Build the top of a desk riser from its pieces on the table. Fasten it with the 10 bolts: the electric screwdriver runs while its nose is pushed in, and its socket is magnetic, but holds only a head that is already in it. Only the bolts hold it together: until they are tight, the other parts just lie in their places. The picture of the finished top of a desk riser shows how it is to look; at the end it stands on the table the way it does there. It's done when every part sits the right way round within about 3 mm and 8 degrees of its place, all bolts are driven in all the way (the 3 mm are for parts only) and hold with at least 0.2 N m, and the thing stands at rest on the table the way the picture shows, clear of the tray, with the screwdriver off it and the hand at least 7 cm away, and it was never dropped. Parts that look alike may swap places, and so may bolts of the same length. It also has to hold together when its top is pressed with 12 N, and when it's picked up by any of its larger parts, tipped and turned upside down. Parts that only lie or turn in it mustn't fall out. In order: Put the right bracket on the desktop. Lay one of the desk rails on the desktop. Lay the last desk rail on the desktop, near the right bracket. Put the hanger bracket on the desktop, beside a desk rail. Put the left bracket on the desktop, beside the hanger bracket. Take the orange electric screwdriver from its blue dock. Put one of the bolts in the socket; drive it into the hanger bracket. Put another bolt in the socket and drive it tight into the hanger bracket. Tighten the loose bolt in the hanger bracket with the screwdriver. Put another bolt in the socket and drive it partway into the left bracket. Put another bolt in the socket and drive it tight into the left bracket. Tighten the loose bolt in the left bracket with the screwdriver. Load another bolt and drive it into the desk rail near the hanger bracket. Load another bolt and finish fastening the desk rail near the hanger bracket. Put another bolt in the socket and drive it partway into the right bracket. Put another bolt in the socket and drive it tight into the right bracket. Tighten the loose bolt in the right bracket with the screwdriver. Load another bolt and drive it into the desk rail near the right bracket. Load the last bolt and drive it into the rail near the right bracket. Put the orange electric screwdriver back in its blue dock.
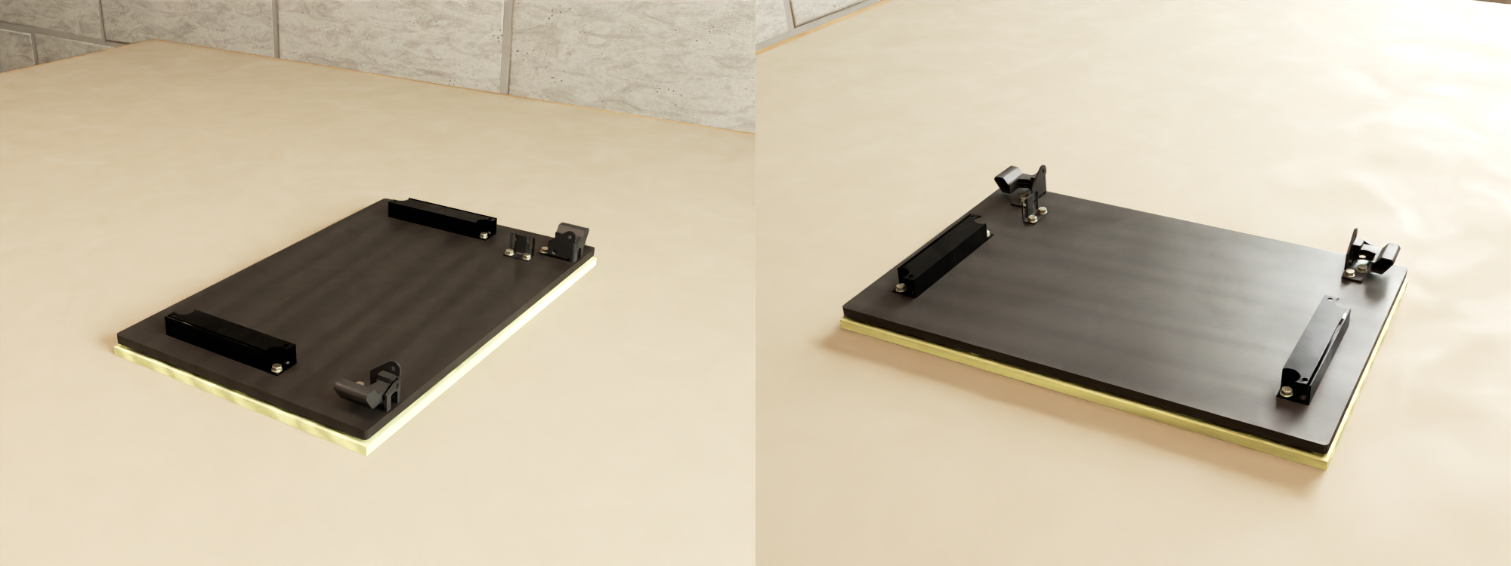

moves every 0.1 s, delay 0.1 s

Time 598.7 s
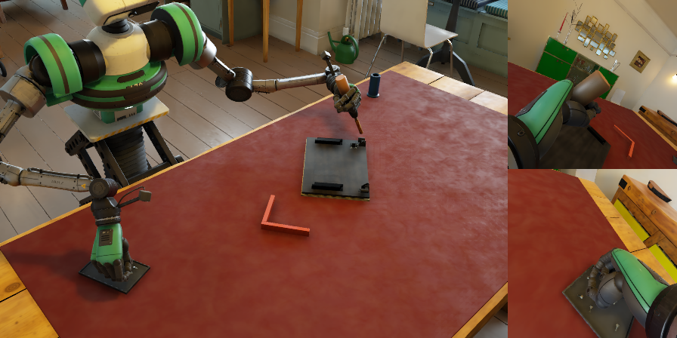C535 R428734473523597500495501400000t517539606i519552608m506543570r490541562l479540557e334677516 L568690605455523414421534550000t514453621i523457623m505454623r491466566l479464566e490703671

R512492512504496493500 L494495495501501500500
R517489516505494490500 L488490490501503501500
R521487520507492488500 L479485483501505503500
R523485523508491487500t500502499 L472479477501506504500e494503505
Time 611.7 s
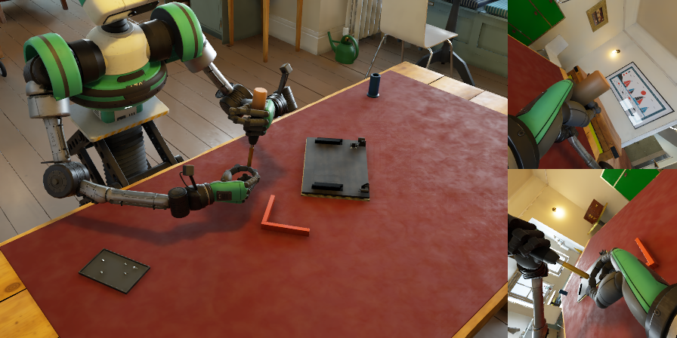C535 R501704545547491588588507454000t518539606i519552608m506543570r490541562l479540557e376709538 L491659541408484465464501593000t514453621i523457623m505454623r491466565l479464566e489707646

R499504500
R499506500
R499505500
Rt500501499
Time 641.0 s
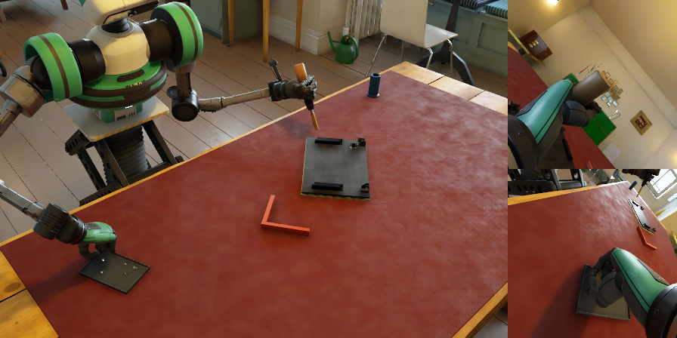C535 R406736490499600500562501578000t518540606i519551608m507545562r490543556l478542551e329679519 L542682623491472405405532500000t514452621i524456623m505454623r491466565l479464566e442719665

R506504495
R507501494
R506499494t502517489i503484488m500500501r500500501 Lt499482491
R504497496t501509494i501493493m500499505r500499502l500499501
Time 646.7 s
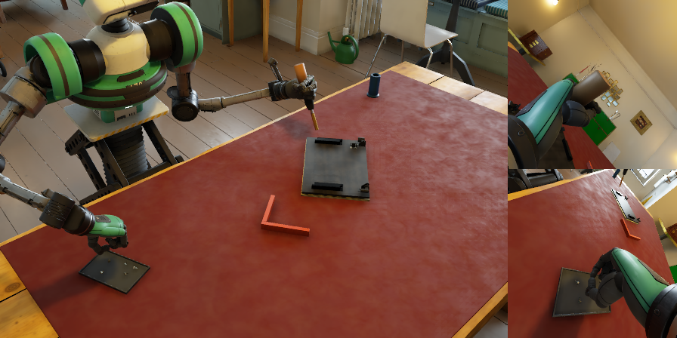C535 R416726487500600500575500566000t518538607i519553608m507543574r490540566l479539560e334680517 L542682623491472405405532500000t514452621i523457623m505454623r491466565l479464566e442719665

R514504499499511500500
R509503499499507499500t500502498i501497498 Li495510495
Rt501507495i502491495m500500498r500500498l500501498
R500499500500501500500t502514490i503486490m500500497r500500497l501500497
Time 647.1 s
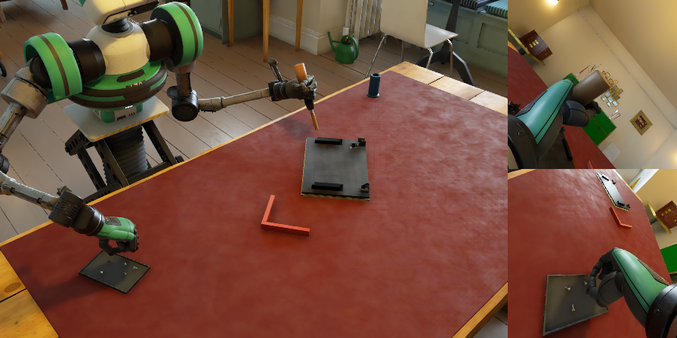C535 R422727486500600499585501553000t518540607i519552608m507543574r490540566l479539560e335681517 L542682623491472405405532500000t514452621i523457623m505454623r491466565l479464566e442719665

Rt503518487i504483487m500500497l501500497 Lt498482491
Rt503519487m500500497r500500497l501500497
Rm500500497r500500497
Rm500500497l500500498
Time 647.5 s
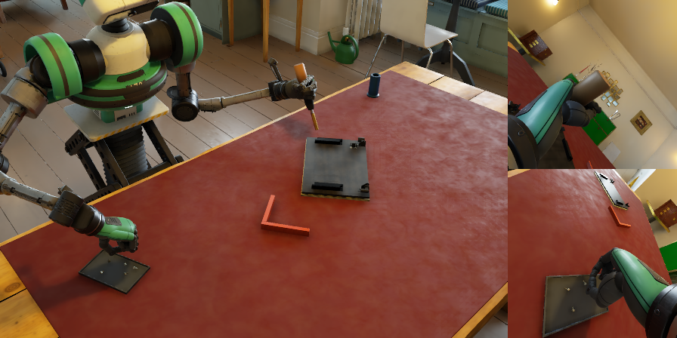C535 R422727486499600499585501553000t518540606i519550607m507543570r490540563l479539556e335681517 L542682623491472405405532500000t514452621i524457623m505454623r491466565l479464566e442719665

Rm500500497r500500497l500500498
Rm500500497l500500498
Rm500500497r500501497l500501498
Rm500500497l500501498
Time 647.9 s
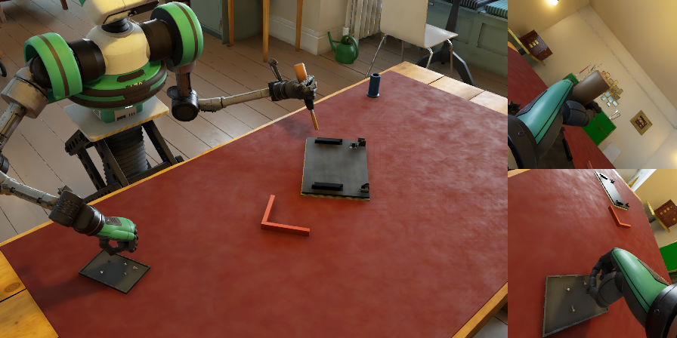C535 R422727486500600499585501553000t518540606i519550607m507543566r491540559l479539554e335681517 L542682623491472405405532500000t514452621i524457623m505454623r491466565l479464566e442719665

Rm500501498 Lt499482491
R500500500r499501499l500501499
Rm500501499r499501499
Rr499501499l500501499
Rr500501499
Rr500501499
hold
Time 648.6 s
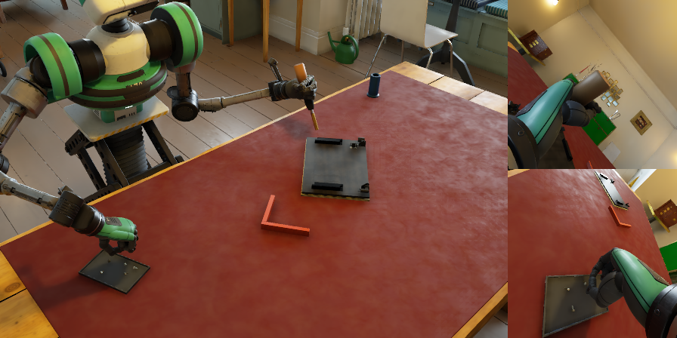C535 R422727486499600499585501553000t518540606i519550607m507545563r490543556l478541551e335681517 L542682623491472405405532500000t514452621i524457623m505454623r491466565l479464566e442719665

hold
R499506500
R499514501
R499520501
R500522501
R501517499
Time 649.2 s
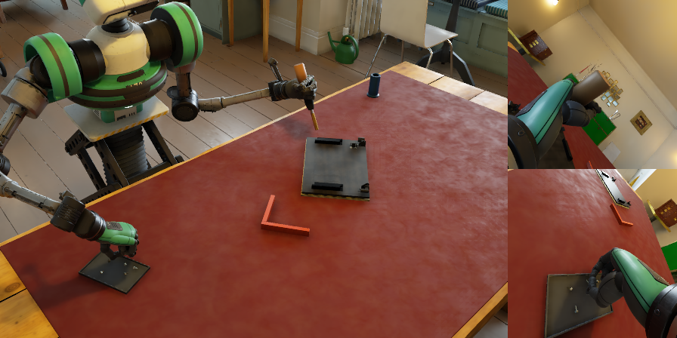C535 R422732487499600499585501553000t518540606i519550607m507545563r490543556l478541551e336683518 L542682623491472405405532500000t514452621i524457623m505454623r491466565l479464566e442719665

R502510496
R503504494
R504501493
R503498494t502515490i503487490m500500501r500500501l500500501
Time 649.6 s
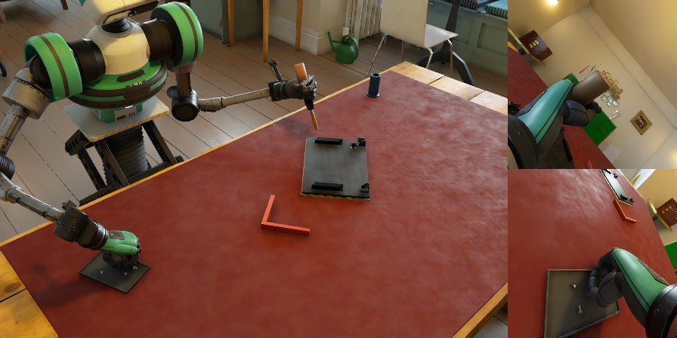C535 R423737485500600500585501553000t518540606i519550607m507545563r490543556l478541551e338685518 L542682623491472405405532500000t514452621i524457623m505454623r491466565l479464566e442719665

R501496497t501505495i501498496m500498504r500500503l501498503
R500489499t500495500i499508500m500499506r500498508l501498505
R499481500t500493501i499510501m499500509r500498506l501498507
R499478500m499500506r500499503
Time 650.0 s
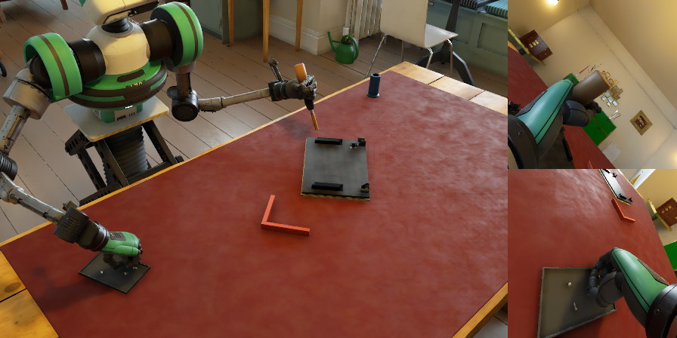C535 R424736484499600499585501553000t518540605i520552606m507543567r490542559l479540554e339685518 L542682623491472405405532500000t514452621i524457623m505454623r491466565l479464566e442719665

R500480500t500496501i499504501m500500502r500500502
R500487500m500500502r500500502l500500502
R500494500m500500502
Rr500500502
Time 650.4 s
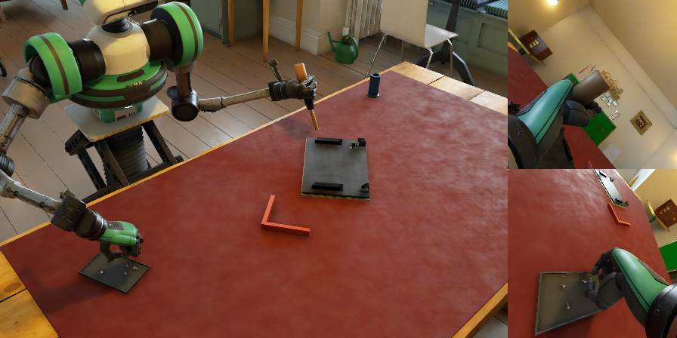C535 R424728484499600499585501553003t518534607i518560608m506543572r490541564l479539559e338683517 L542682623491472405405532500000t514452621i524457623m505454623r491466565l479464566e442719665

hold
hold
hold
Li494511494
hold
hold
Lm500512492
hold
hold
hold
hold
hold
hold
hold
hold
hold
hold
hold
hold
Lt500482490
hold
hold
hold
hold
hold
Lt499482491
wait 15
R499498500500503500500t500499500i500502500
R498496501500508500500e489494501
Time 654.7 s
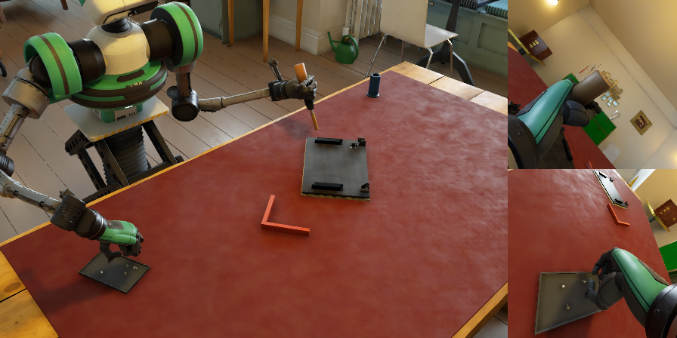C535 R424728484499600499585501552004t518533607i518561608m506543574r490541566l479539560e339682517 L542682623491472405405532500000t514452621i523457623m505454623r491466565l479464566e442719665

R497495501500513500500i500501500
R496494501500517500500t500499500
R496493501500518500500
R496493502500519499500
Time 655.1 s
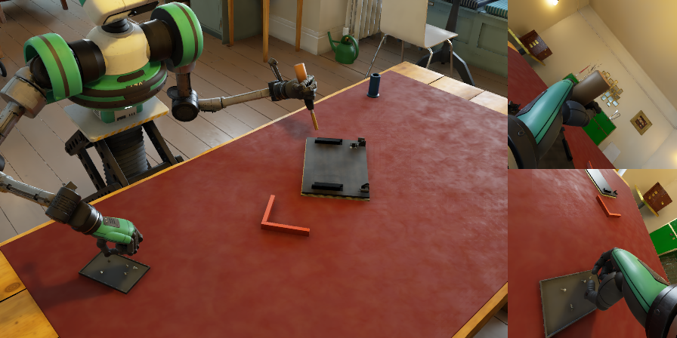C535 R423725484499600499594501534005t517532607i518562608m506543574r490541566l479539560e333680517 L542682623491472405405532500000t514452621i523457623m505454623r491466565l479464566e442719665

R496493502500519499500
R496493502500519500500
R496493501500519500500
R496493501500519500500
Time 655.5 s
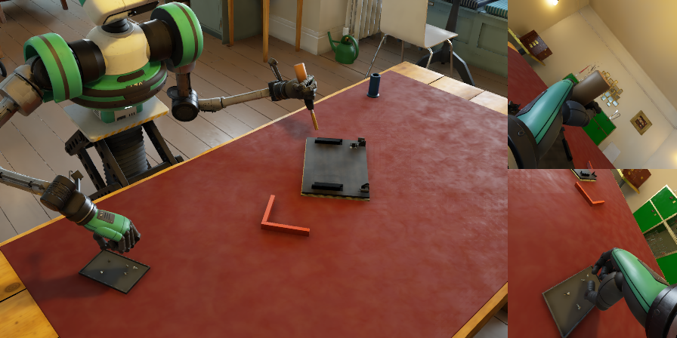C535 R421723485499600500600501507006t517532607i518562608m506543574r490541566l479539560e325675520 L542682623491472405405532500000t514452621i523457623m505454623r491466565l479464566e442719665

R496493501500519500500
R497494501500518499500
R497494501500518499500
R496495501500519499500
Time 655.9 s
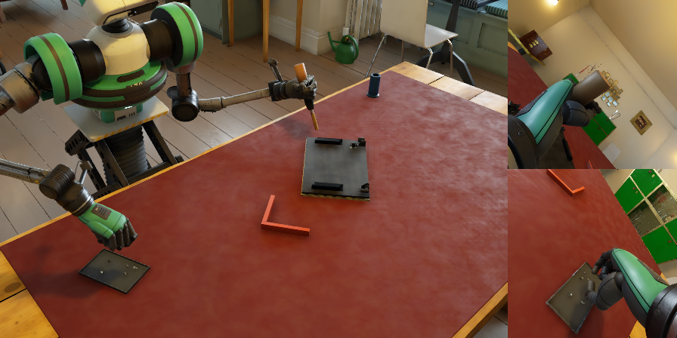C535 R420720485500600500598500481006t517532607i518562608m506543574r490541566l479539560e320669521 L542682623491472405405532500000t514452621i523457623m505454623r491466565l479464566e442719665

R496496502500519499500
R496497502501519499500
R496497501501519499500
R496498501501519499500
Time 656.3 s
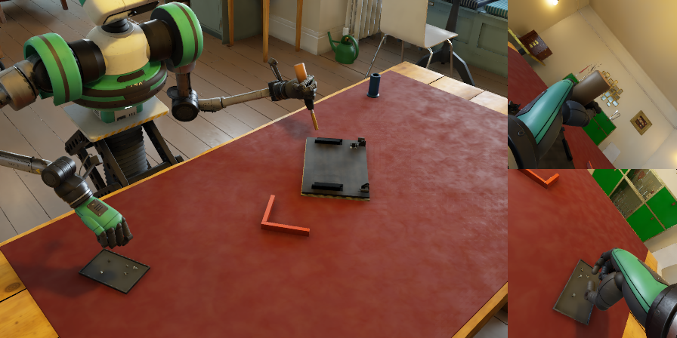C535 R419719486501600501589499455006t517532607i518562608m506543574r490541566l479539560e316663522 L542682623491472405405532500000t514452621i523457623m505454623r491466565l479464566e442719665

R496499501501519498500
R496500501501519498500
R496501501501519498500
R496502502501519498500
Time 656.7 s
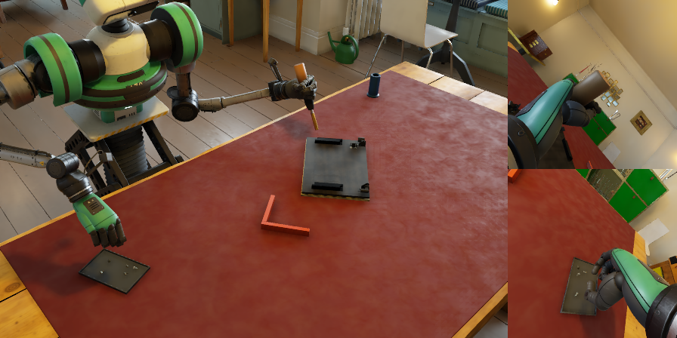C535 R417718486504600501573498432006t517532607i518562608m506543574r490541566l479539560e315660522 L542682623491472405405532500000t514452621i523457623m505454623r491466565l479464566e442719665

R495502502501519498500
R495503502501518498500
R496504501501518497500
R496505502502519497500e502509501
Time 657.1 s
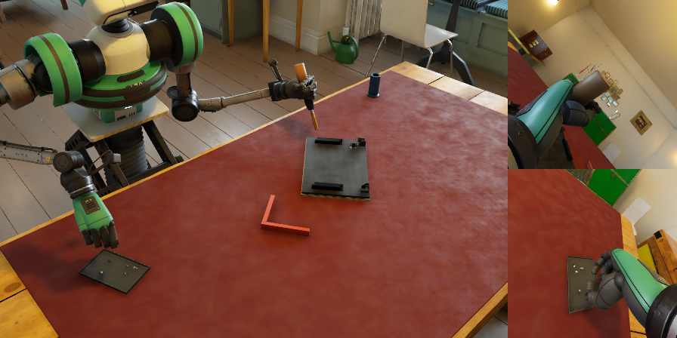C535 R416720487508600501553497415006t517532607i518562608m506543574r490541566l479539560e315661523 L542682623491472405405532500000t514452621i523457623m505454623r491466565l479464566e442719665

R495506501502519497500 Le499499504
R496506501501518497500
R496508502501518497500
R496506502501519496500
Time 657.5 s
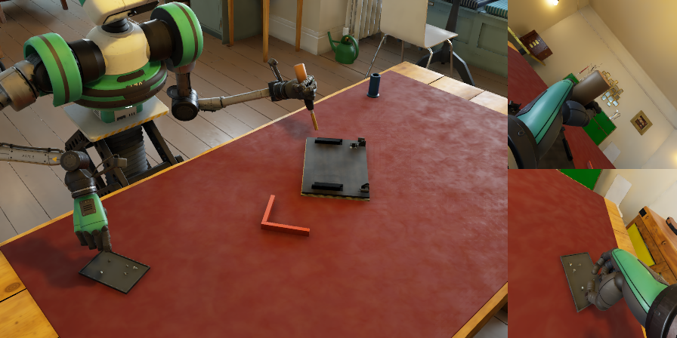C535 R414722487513599501528497404006t517532607i518562608m506543574r490541566l479539560e316666523 L542682623491472405405532500000t514452621i523457623m505454623r491466565l479464566e442719666

R495507502502519496500
R495507502502518497500
R496507502501518497500
R496507502501518497500
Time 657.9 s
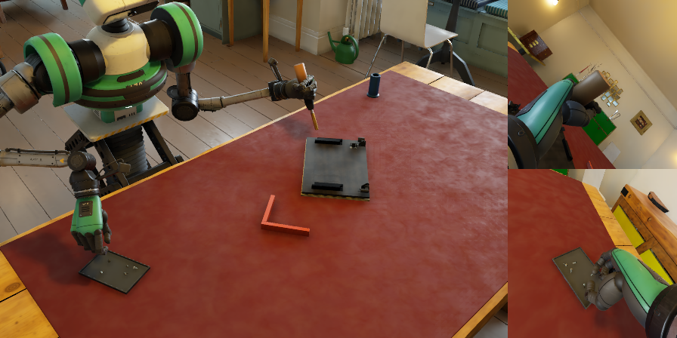C535 R413725488518598499501499400006t517532607i518562608m506543574r490541566l479539560e318673525 L542682623491472405405532500000t514452621i523457623m505454623r491466565l479464566e442719666

R496507502501517497500
R497506501501514498500
R498504501501509499500
R499501500501504499500
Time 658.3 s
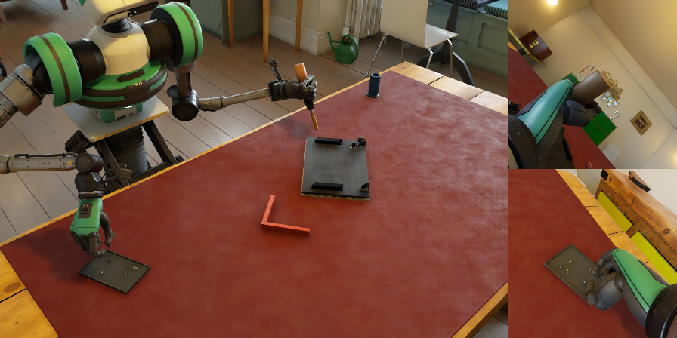C535 R411728488522597496479501402006t517532607i518562608m506543574r490541566l479539560e321681526 L542682623491472405405532500000t514452621i523457623m505454623r491466565l479464566e442719666

hold
R499500500500500500500
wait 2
Li495510495
R500499500
Li495511494
Li495512494
Li495513493
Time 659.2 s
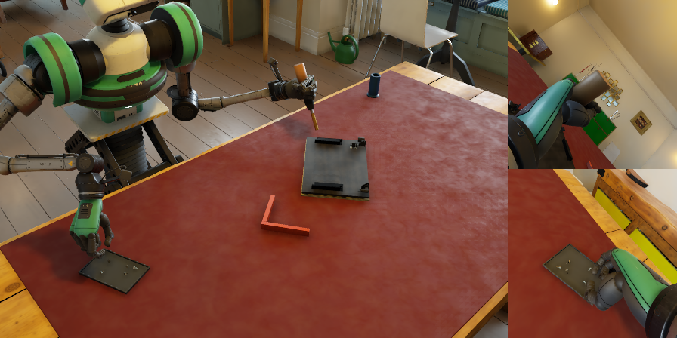C535 R411728488522597496477501403006t517532607i518562608m506543574r490541566l479539560e321682527 L542682623491472405405532500000t514452621i523456623m505454623r491466565l479464566e442719666

Li495513493
hold
hold
hold
Li495512494
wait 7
R500501500
R500506500500501500500
R499513501500502500500
R499519501
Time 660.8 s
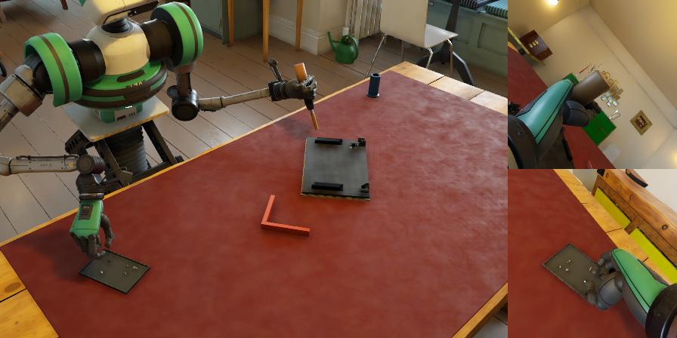C535 R411730488522597496476501403006t517532607i518562608m506543574r490541566l479539560e321682527 L542682623491472405405532500000t514452621i523457623m505454623r491466565l479464566e442719666

R499522500499502500500
R500518500
R500511500
R500505500
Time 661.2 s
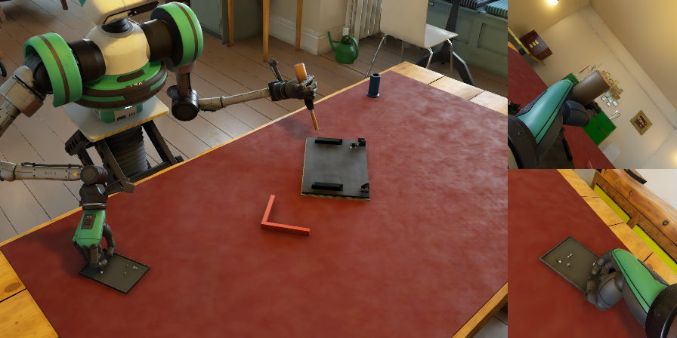C535 R411737488522597495474501403006t517532607i518562608m506543574r490541566l479539560e322686529 L542682623491472405405532500000t514452621i523457623m505454623r491466565l479464566e442719666

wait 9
Rt500501500i500499500
Rt500505500i500495500
hold
Ri501495500
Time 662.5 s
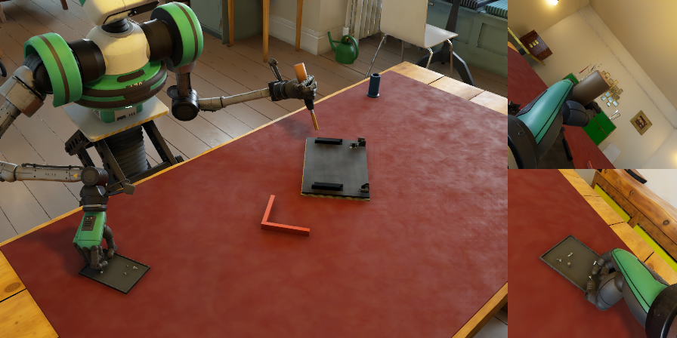C535 R411738488522597495474501403004t518533606i518561608m506543574r490541566l479539560e322687529 L542682623491472405405532500000t514452621i523457623m505454623r491466565l479464566e442719666

Ri501495500
Rt500501500i501495500
Rt500501500i500495500
Rt500502500
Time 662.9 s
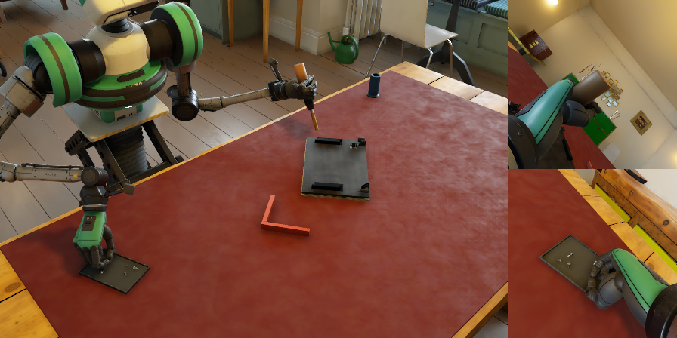C535 R411738488522597495474501403000t518537606i519554608m506543574r490541566l479539560e322687529 L542682623491472405405532500000t514452621i523457623m505454623r491466565l479464566e442719666

Rt500504500
hold
Rt500504500 Li495511494
Rt500501499i500497498m500500499r500500499l500500499
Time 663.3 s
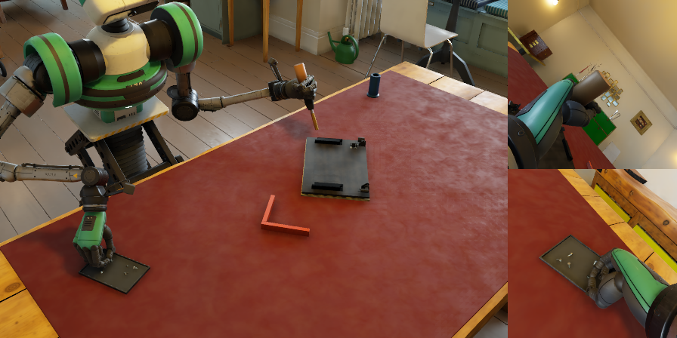C535 R411738488522597495474501403000t518539607i519552608m506543574r490541566l479539560e322687529 L542682623491472405405532500000t514452621i523457623m505454623r491466565l479464566e442719666

Rm500500498r500500498l500500498
Rm500500497r500500497
Ri500498499l500501498 Li495510495
R499497500m500500498r500500498l500501498
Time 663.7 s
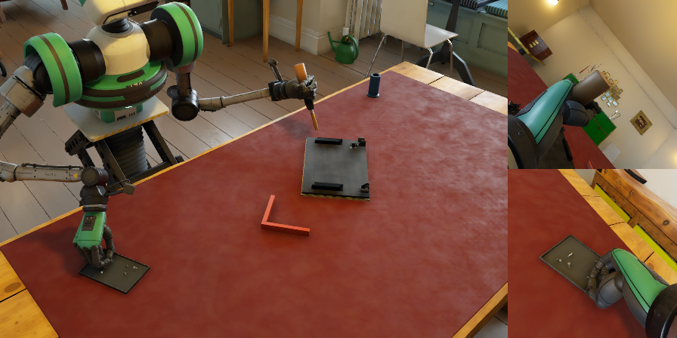C535 R411738488522597495474501403000t518539606i519552608m506543572r490541564l479539558e322687529 L542682623491472405405532500000t514452621i523457623m505454623r491466565l479464566e442719666

R499492500
R500489500
R500489501
R500493500
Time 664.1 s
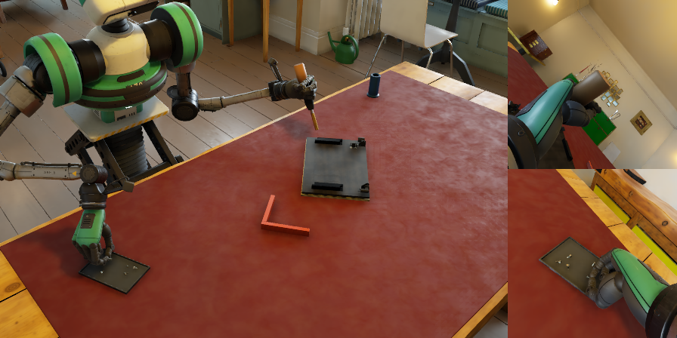C535 R411736488522597495474501403000t518539606i519552608m506543570r490541562l479540556e322686529 L542682623491472405405532500000t514452621i524457623m505454623r491466565l479464566e442719666

hold
R500499500
hold
hold
Ri500500499
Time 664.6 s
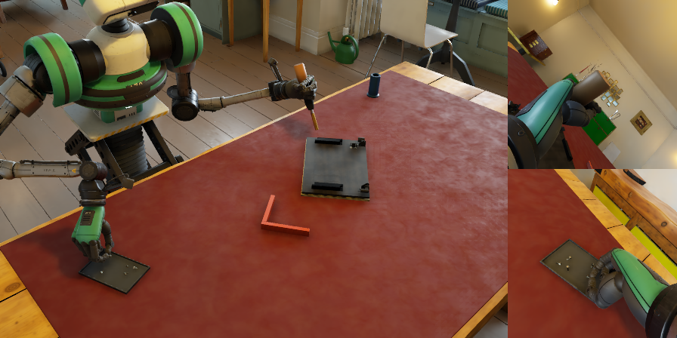C535 R411734488522597495474501403000t518539606i519552608m506543570r490541562l479540556e322685528 L542682623491472405405532500000t514452621i524457623m505454623r491466565l479464566e442719666

Rt500501500i500501500m500500502r500500502l500500501
Rt500498500i500503500l500500502
Rt500492500i499508500m500500502r500500502
Rt500493501i499508500m500500502r500500502
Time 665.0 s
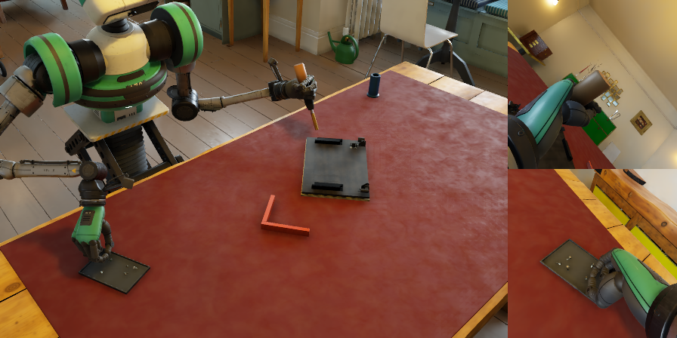C535 R411734488522597495474501403000t518539606i519553608m506543572r490540564l478540557e322685528 L542682623491472405405532500000t514452621i524457623m505454623r491466565l479464566e442719666

Rt500496500m500500502l500500501
Rl500499501
Rr500500501
hold
hold
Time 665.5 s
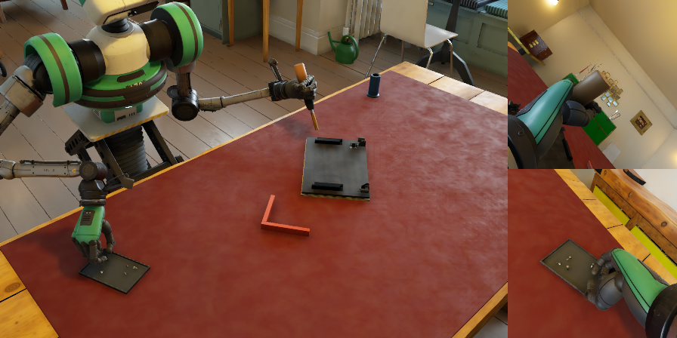C535 R411734488522597495474501403004t518533606i518561608m506543574r490540566l478539559e322685528 L542682623491472405405532500000t514452621i524457623m505454623r491466565l479464566e442719666

hold
hold
hold
hold
hold
hold
hold
hold
hold
hold
hold
hold
Li494511494
hold
hold
Li495510495
hold
hold
Lt499483491i495513493
hold
Li495513493
hold
hold
hold
hold
hold
hold
hold
hold
hold
hold
Li495512494
hold
hold
hold
hold
hold
hold
hold
hold
hold
hold
hold
hold
hold
hold
hold
hold
hold
hold
hold
hold
hold
hold
hold
hold
hold
hold
hold
hold
Lt498483491
hold
hold
hold
Li495511494
hold
hold
hold
Li495510495
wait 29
Lt499483491
hold
hold
hold
hold
hold
hold
hold
hold
hold
hold
hold
Li494511494
hold
hold
Li495510495
hold
hold
Li494513493
hold
hold
Li495511494
Li495510495
Li495511494
Li495513493
hold
hold
hold
hold
hold
hold
hold
Lt498483492
hold
hold
hold
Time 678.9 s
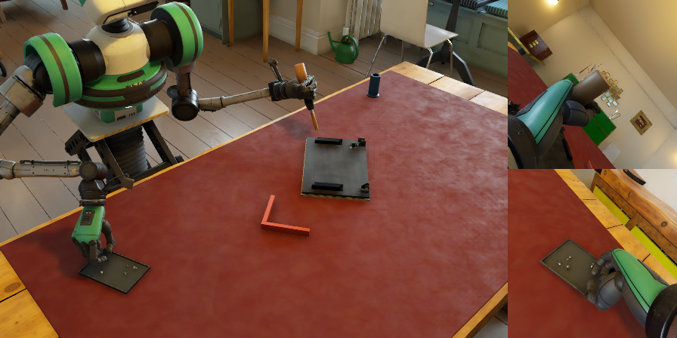C535 R411734488522597495474501403004t518533606i518561608m506543574r490540566l478539559e322685528 L542682623491472405405532500000t514452621i522457623m505453623r491466565l479464566e442719666

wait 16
Li495512493
hold
hold
Li495510494
Li495510495
Lt497484491i496509495
hold
hold
Li495512493
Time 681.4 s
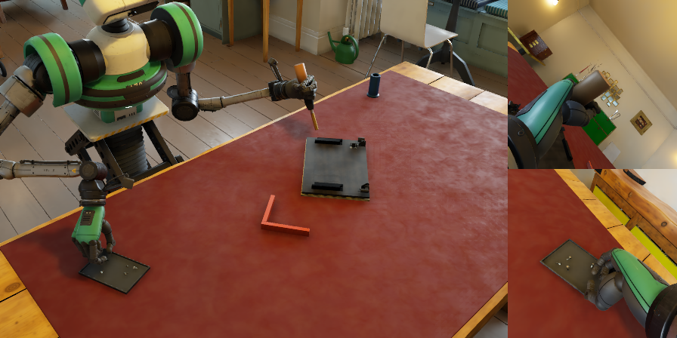C535 R411734488522597495474501403004t518533606i518561608m506543574r490540566l478539559e322685528 L542682623491472405405532500000t514452621i522457623m505454623r491466565l479464565e442719666

Li495513493
Li495512494
Li496510495
hold
Li495511494
Li495513493
hold
Li495511494
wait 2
Li496509495
hold
Li495510495
Li495512494
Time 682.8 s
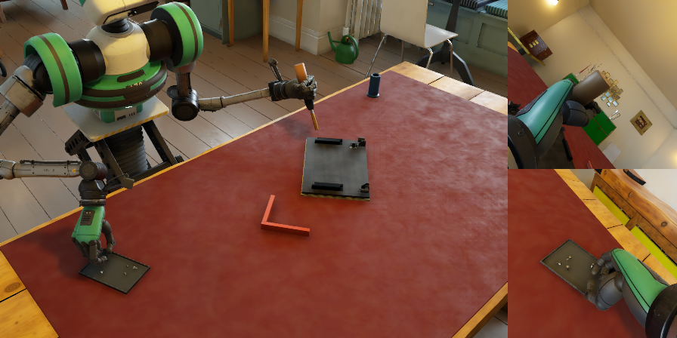C535 R411734488522597495474501403004t518533606i518561608m506543574r490540566l478539559e322685528 L542682623491472405405532500000t514452621i522457623m505454623r491466565l479464565e442719666

Li495512494
Li495509495
hold
Li495510495
hold
hold
Lt497484492i495511494
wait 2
Li495511494
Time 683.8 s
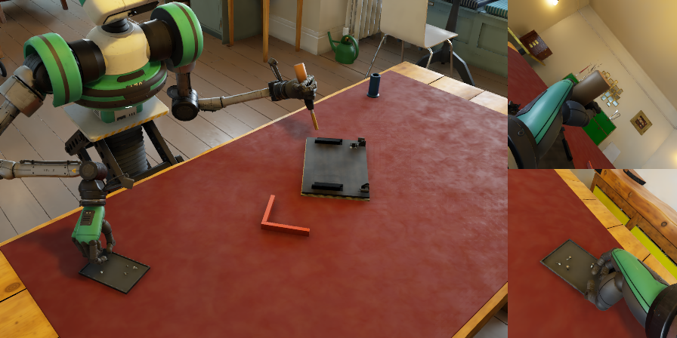C535 R411734488522597495474501403004t518533606i518561608m506543574r490540566l478539559e322685528 L542682623491472405405532500000t514452621i523457623m505454623r491466565l479464565e442719666

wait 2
Li495509495
hold
Li496508496
hold
Li495509495
Li495515492
hold
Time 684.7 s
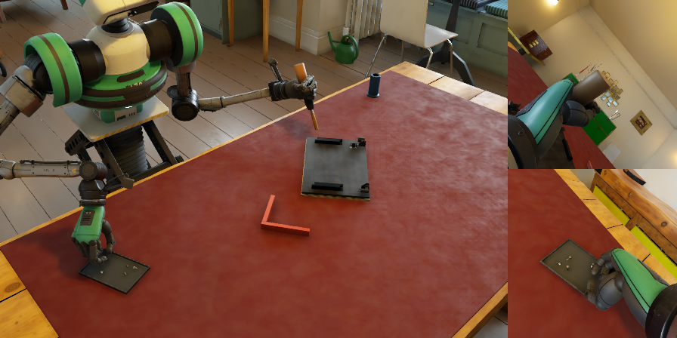C535 R411734488522597495474501403004t518533606i518561608m506543574r490540566l478539559e322685528 L542682623491472405405532500000t514452621i522456623m505454623r491466565l479464565e442719666

Li495509495
Li495510495
hold
Li495508496
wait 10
Li495509495
hold
Li495510495
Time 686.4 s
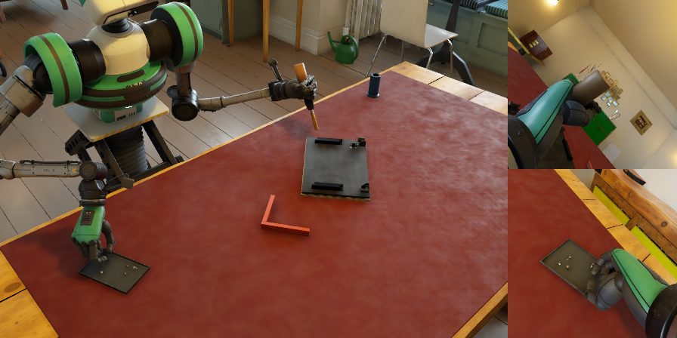C535 R411734488522597495474501403004t518533606i518561608m506543574r490540566l478539559e322685528 L542682623491472405405532500000t514452621i523457623m505454623r491466565l479464565e442719666

Li495513493
hold
hold
Li495512494
hold
hold
hold
hold
hold
hold
hold
hold
hold
hold
hold
Li495511494
hold
hold
hold
Li495510495
hold
hold
hold
hold
hold
hold
hold
hold
hold
hold
hold
hold
hold
hold
hold
Lt497485492
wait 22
Li494511494
hold
hold
Li495510495
hold
hold
Lt497485493i494513493
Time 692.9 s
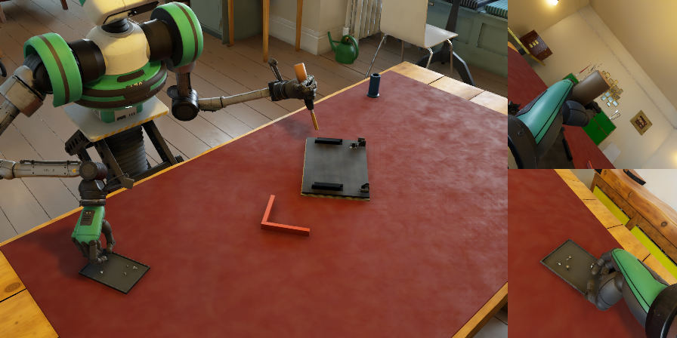C535 R411734488522597495474501403004t518533606i518561608m506543574r490540566l478539559e322685528 L542682623491472405405532500000t514451621i523457623m505454623r491466565l479464565e442719666

hold
hold
Li495511494
Lt497485492
hold
Li495513493
hold
hold
hold
hold
hold
hold
hold
hold
hold
hold
hold
Lt496485493
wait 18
Lt496486492
hold
hold
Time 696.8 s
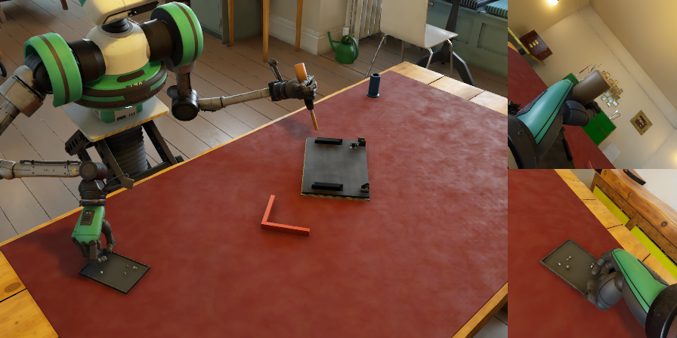C535 R411734488522597495474501403004t518533606i518561608m506543574r490540566l478539559e322685528 L542682623491472405405532500000t514452621i522457623m505454623r491466565l479464565e442719666

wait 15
Li495512493
Lt495485493
hold
Li496510495
hold
Li495511494
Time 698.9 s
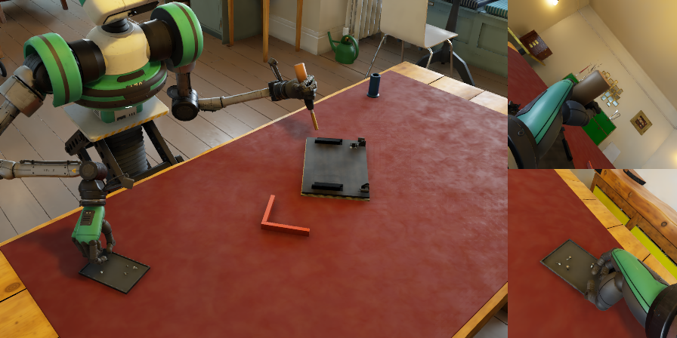C535 R411734488522597495474501403004t518533606i518561608m506543574r490540566l478539559e322685528 L542682623491472405405532500000t514451621i523457623m505453623r491466565l479464565e442719666

Li495514492
Li495513493
Li495511494
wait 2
Li495510494
Li495510495
hold
Li495509495
hold
Li495509495
Li496507496
